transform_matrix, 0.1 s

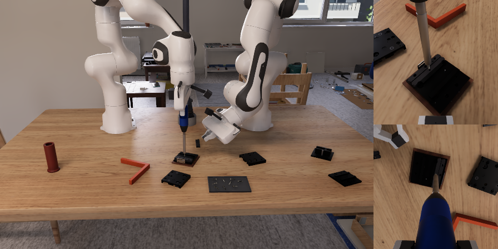R 437 -28 234, -3 2 -100, 98 -17 -4, 35. L 385 66 91, 30 -82 -49, -94 -34 0, 0. Camera 1541 -49 631, -92 3 -38, 3 100 0
right matrix: 0.170 0.985 -0.034 0.437 0.985 -0.169 0.017 -0.028 0.011 -0.036 -0.999 0.234; gripper: 0.035
left matrix: 0.165 -0.940 0.297 0.385 -0.458 -0.340 -0.821 0.066 0.873 0.000 -0.487 0.091; gripper: 0.000

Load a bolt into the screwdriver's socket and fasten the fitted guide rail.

right matrix: 0.170 0.985 -0.034 0.436 0.985 -0.169 0.017 -0.030 0.011 -0.036 -0.999 0.232; gripper: 0.000
